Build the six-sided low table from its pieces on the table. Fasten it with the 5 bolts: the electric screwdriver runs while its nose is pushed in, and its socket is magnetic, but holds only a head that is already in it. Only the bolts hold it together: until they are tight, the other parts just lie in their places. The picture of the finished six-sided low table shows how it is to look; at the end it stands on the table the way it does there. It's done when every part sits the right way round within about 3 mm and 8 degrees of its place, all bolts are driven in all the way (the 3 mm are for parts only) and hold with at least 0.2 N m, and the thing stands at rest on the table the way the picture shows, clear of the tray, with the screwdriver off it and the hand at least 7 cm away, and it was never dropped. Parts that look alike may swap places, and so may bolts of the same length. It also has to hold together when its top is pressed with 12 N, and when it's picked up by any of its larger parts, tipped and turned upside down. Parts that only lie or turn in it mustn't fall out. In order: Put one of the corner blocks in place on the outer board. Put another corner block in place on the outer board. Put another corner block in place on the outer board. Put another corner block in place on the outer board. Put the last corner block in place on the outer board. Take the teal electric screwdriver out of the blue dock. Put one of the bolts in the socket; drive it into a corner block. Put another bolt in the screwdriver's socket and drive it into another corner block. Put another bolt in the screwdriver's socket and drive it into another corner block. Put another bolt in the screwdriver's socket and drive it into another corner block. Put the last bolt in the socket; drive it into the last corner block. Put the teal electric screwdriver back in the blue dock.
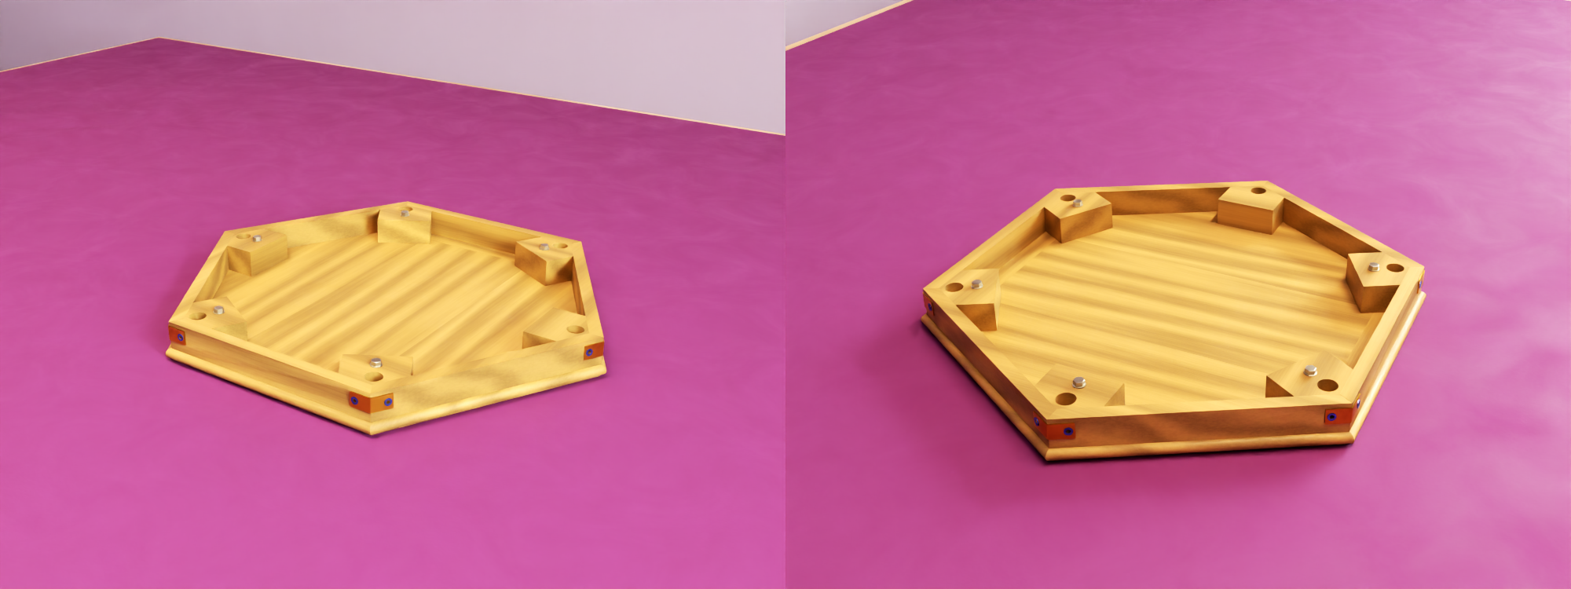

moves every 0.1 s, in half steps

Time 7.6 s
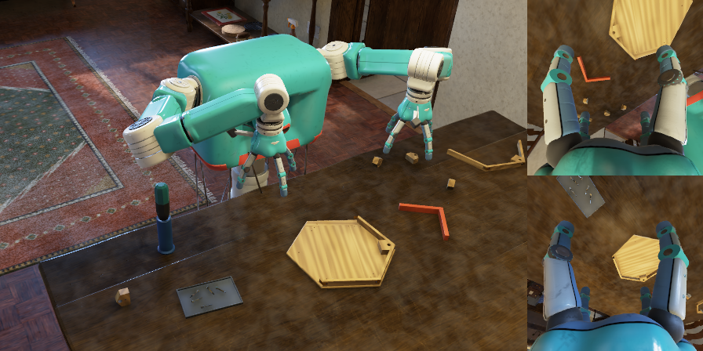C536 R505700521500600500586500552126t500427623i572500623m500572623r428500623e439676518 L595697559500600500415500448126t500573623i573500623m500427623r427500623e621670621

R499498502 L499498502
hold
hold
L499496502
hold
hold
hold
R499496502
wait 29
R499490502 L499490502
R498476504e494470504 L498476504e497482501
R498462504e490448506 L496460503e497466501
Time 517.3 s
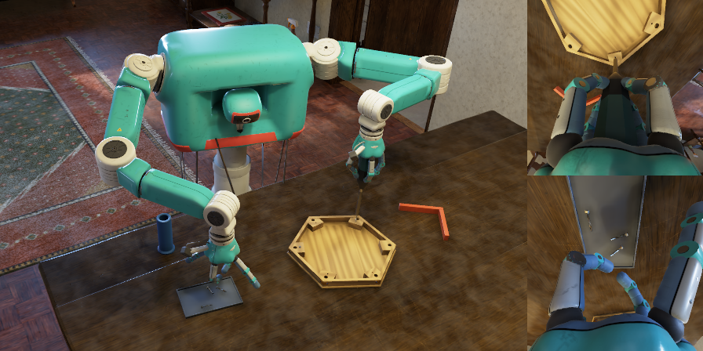C536 R479766504500600500543500591012t500487611i596500609m500512611r404500609e414702535 L573731569501600500401501487026t500520621i519500622m500480622r480500622e623679622

Li460497467r541497466
L498494499i460497467r541497466
Li460497467r541497466
L500498500i460497467r541497466
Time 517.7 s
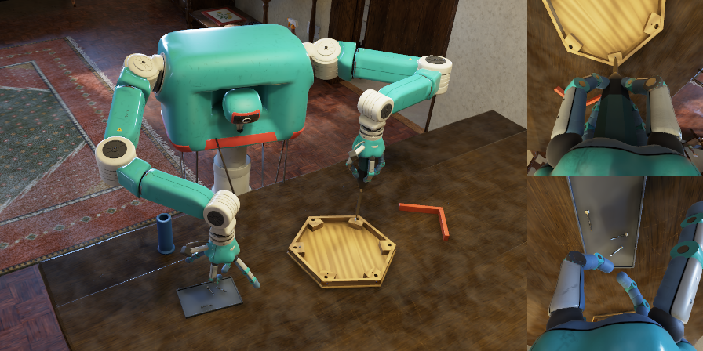C536 R479766504500600500543500591012t500487611i596500609m500512611r404500609e414702535 L573731569501600500401501487026t500520621i519500622m500480622r480500622e623679622

L499498502i460497467r541497466
Li460497467r541497466
L499498502i460497467r541497466
L499498502i460497467r541497466
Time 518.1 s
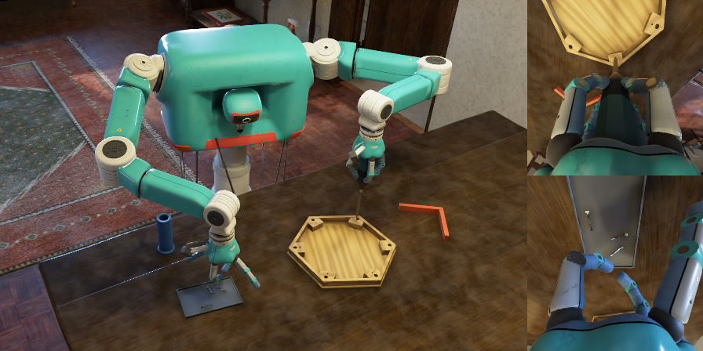C536 R479766504500600500543500591012t500487611i596500609m500512611r404500609e414702535 L573731569501600500401501487026t500520621i519500622m500480622r480500622e623679622

L499500502i460497467r541497466
L499502502i460497467r541497466
L499494502i460497467r541497466
L499494502i460497467r541497466
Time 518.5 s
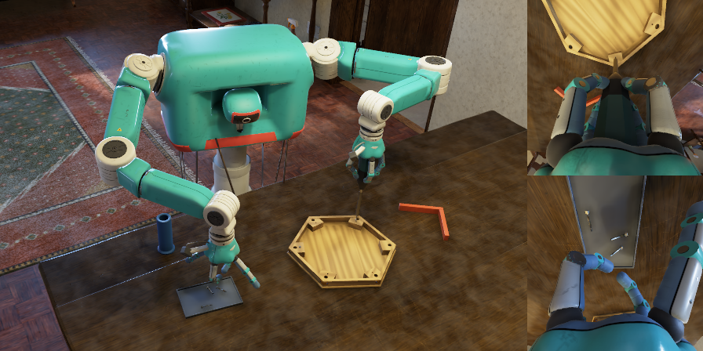C536 R479766504500600500543500591012t500487611i596500609m500512611r404500609e414702535 L573731569501600500401501487026t500520621i519500622m500480622r480500622e623679622

Li460497467r541497466
Li460497467r541497466
Li460497467r541497466
Li460497467r541497466
Li460497467r541497466
Li460497467r541497466
Li460497467r541497466
Li460497467r541497466
Li460497467r541497466
Li460497467r541497466
Li460497467r541497466
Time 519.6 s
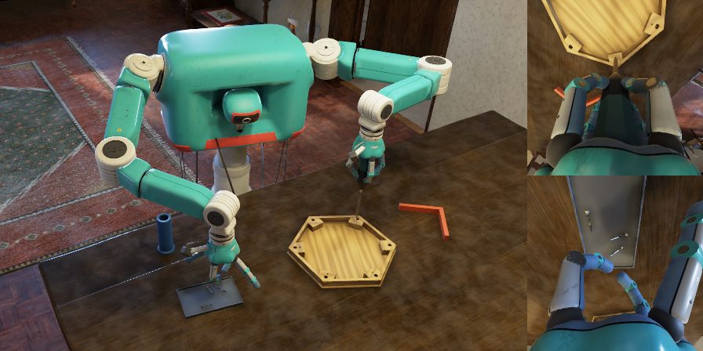C536 R479766504500600500543500591012t500487611i596500609m500512611r404500609e414702535 L573731569501600500401501487026t500520621i519500622m500480622r480500622e623679622

Li460497467r541497466
Li460497467r541497466
Li460497467r541497466
Li460497467r541497466
Li460497467r541497466
Li460497467r541497466
Li460497467r541497466
Li460497467r541497466
Li460497467r541497466
Li460497467r541497466
Li460497467r541497466
Li460497467r541497466
Li460497467r541497466
Li460497467r541497466
Li460497467r541497466
Li460497467r541497466
Li460497467r541497466
Li460497467r541497466
Li460497467r541497466
Li460497467r541497466
Li460497467r541497466
Li460497467r541497466
Li460497467r541497466
Li460497467r541497466
Li460497467r541497466
Li460497467r541497466
Li460497467r541497466
Li460497467r541497466
Li460497467r541497466
Li460497467r541497466
Li460497467r541497466
Li460497467r541497466
Li460497467r541497466
Li460497467r541497466
Li460497467r541497466
Li460497467r541497466
Li460497467r541497466
Li460497467r541497466
Li460497467r541497466
Li460497467r541497466
Li460497467r541497466
Li460497467r541497466
Li460497467r541497466
Li460497467r541497466
Li460497467r541497466
Li460497467r541497466
Li460497467r541497466
Li460497467r541497466
Li460497467r541497466
Li460497467r541497466
Li460497467r541497466
Li460497467m500541464r541497466
Li460497467r541497466
Li460497467r541497466
Li460497467r541497466
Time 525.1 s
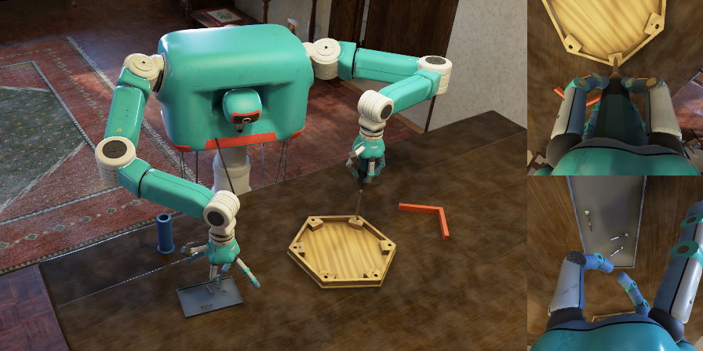C536 R479766504500600500543500591012t500487611i596500609m500512611r404500609e414702535 L573731569501600500401501487026t500520621i519500622m500480622r480500622e623679622

Li460497467r541497466
Li460497467r541497466
Li460497467r541497466
Li460497467r541497466
Li460497467r541497466
Li460497467r541497466
Li460497467r541497466
Li460497467r541497466
Li460497467r541497466
Li460497467r541497466
Li460497467r541497466
Li460497467r541497466
Li460497467r541497466
Li460497467r541497466
Li460497467r541497466
L499494502i460497467r541497466
L499490502i460497467r541497466
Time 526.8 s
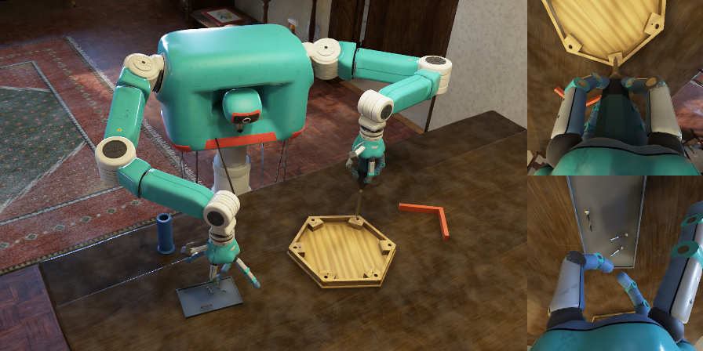C536 R479766504500600500543500591012t500487611i596500609m500512611r404500609e414702535 L573731569501600500401501487026t500520621i519500622m500480622r480500622e623679622

Li460497467r541497466
L500492500i460497467r541497466
L502494501i460497467r541497466
Li460497467r541497466
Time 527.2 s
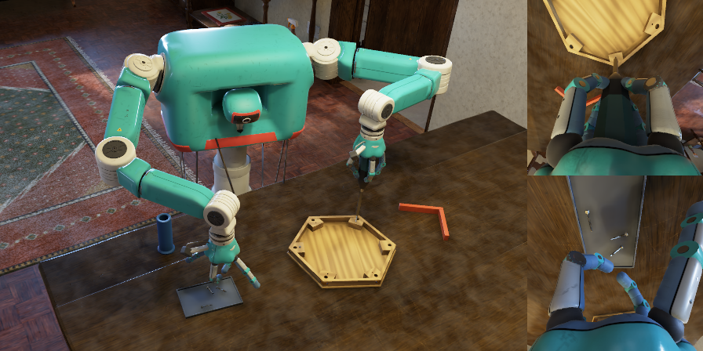C536 R479766504500600500543500591012t500487611i596500609m500512611r404500609e414702535 L574731569501600500401501487026t500520621i519500622m500480622r480500622e623679622

L499498502i460497467r541497466
L499498502i460497467r541497466
L499500502i460497467r541497466
Li460497467r541497466
L499498502i460497467r541497466
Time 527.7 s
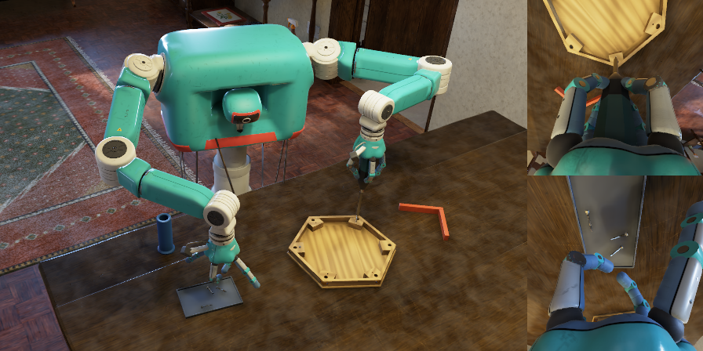C536 R479766504500600500543500591012t500487611i596500609m500512611r404500609e414702535 L574731569501600500401501487026t500520621i519500622m500480622r480500622e623679622

L499500502i460497467r541497466
L499504504i460497467r541497466
L499494502i460497467r541497466
Li460497467r541497466
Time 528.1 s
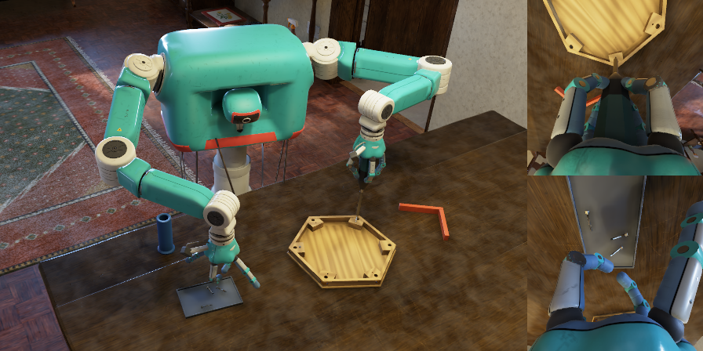C536 R479766504500600500543500591012t500487611i596500609m500512611r404500609e414702535 L574731569501600500401501487026t500520621i519500622m500480622r480500622e623679622

Li460497467r541497466
Li460497467r541497466
Li460497467r541497466
L499496502i460497467r541497466
Li460497467r541497466
Li460497467r541497466
Li460497467r541497466
Li460497467r541497466
Li460497467r541497466
Li460497467r541497466
Li460497467r541497466
Li460497467r541497466
Li460497467r541497466
Li460497467r541497466
Li460497467r541497466
Li460497467r541497466
Li460497467r541497466
Li460497467r541497466
Li460497467r541497466
Li460497467r541497466
Li460497467r541497466
Li460497467r541497466
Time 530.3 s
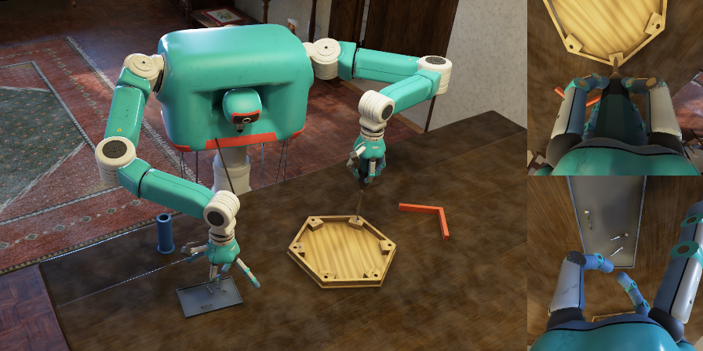C536 R479766504500600500543500591012t500487611i596500609m500512611r404500609e414702535 L574731569501600500401501487026t500520621i519500622m500480622r480500622e623679622

Li460497467r541497466
Li460497467r541497466
Li460497467r541497466
Li460497467r541497466
Li460497467r541497466
Li460497467r541497466
Li460497467r541497466
Li460497467r541497466
Li460497467r541497466
Li460497466r541497466
Li460497466r541497466
Li460497467r541497466
Li460497467r541497466
Li460497467r541497466
Li460497466r541497466
Li460497466r541497466
Li460497467r541497466
Li460497467r541497466
Li460497467r541497466
Li460497466r541497466
Li460497466r541497466
Li460497466r541497466
Li460497467r541497466
Li460497467r541497466
Li460497466r541497466
Li460497466r541497466
Li460497466r541497466
Li460497467r541497466
Li460497467r541497466
Li460497466r541497466
Li460497466r541497466
Li460497466r541497466
Li460497466r541497466
Li460497466r541497466
Li460497466r541497466
Li460497466r541497466
Li460497466r541497466
Li460497466r541497466
Li460497466r541497466
Li460497466r541497466
Li460497466r541497466
Li460497466r541497466
Li460497466r541497466
Li460497466r541497466
Li460497466r541497466
Li460497466r541497466
Li460497466r541497466
Li460497466r541497466
Li460497466r541497466
Li460497466r541497466
Li460497466r541497466
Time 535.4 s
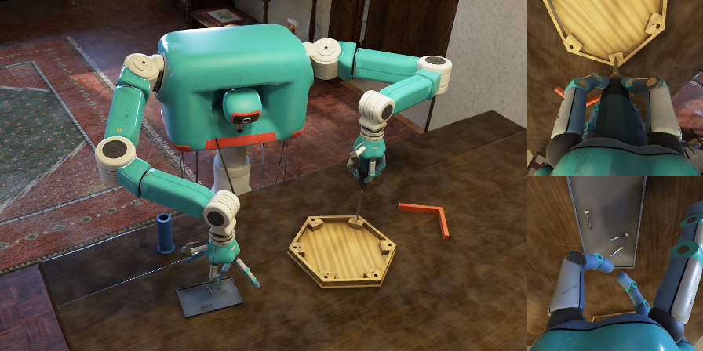C536 R479766504500600500543500591012t500487611i596500609m500512611r404500609e414702535 L574731569501600500401501487026t500520621i519500622m500480622r480500622e623679622

Li460497466r541497466
Li460497466r541497466
Li460497466r541497466
Li460497466r541497466
Li460497466r541497466
Lt500471481i460497466r541497466
Li460497466r541497466
Li460497466r541497466
L499492504i460497466r541497466
L499490504i460497466r541497466
Li460497466r541497466
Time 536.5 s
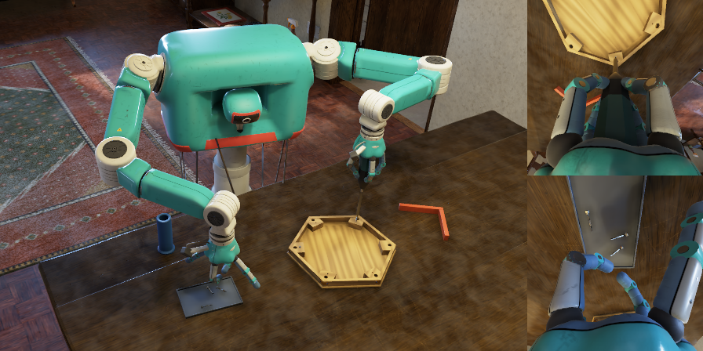C536 R479766504500600500543500591012t500487611i596500609m500512611r404500609e414702535 L574731569501600500401501487026t500520621i519500622m500480622r480500622e623679622

Li460497466r541497466
Li460497466r541497466
L499496504i460497466r541497466
L497498503i460497466r541497466
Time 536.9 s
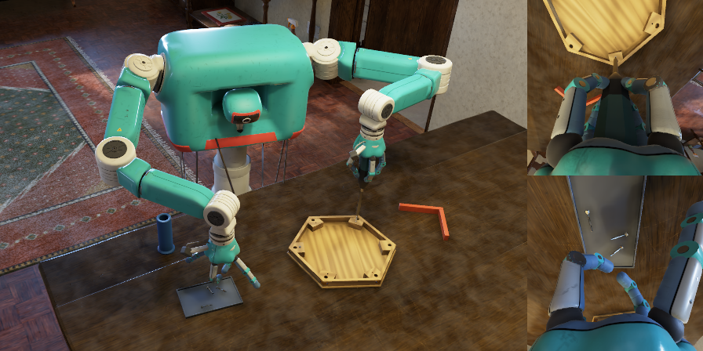C536 R479766504500600500543500591012t500487611i596500609m500512611r404500609e414702535 L574731569501600500401501487026t500520621i519500622m500480622r480500622e623679622

L498498501i460497466r541497466
L500498500i460497467r541497466
L499498502i460497467r541497466
L498498501i460497466r541497466
